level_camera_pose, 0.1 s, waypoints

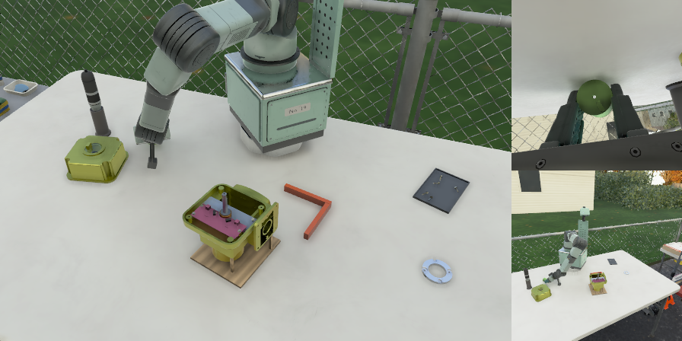R -316 788 1096, -23 64 73, -95 -1 -30, 35. Camera 810, 0 65 76, 100 0 0
R421697524477564573405499470035

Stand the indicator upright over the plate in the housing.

R421697524477564573405500470001
